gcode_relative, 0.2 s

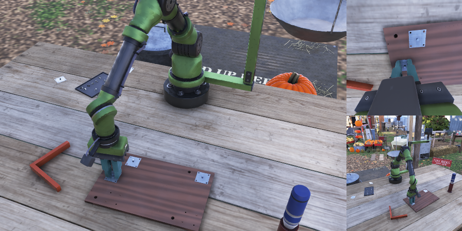R 446 -61 783, 0 0 -100, -16 99 0, 18. Camera 966 331 1502, -72 -29 -64, -36 93 -1

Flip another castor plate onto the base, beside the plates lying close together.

G91 G1 X-3.4 Y-1.3 Z12.0 A0.1 B0.1 C-0.5 S17.9
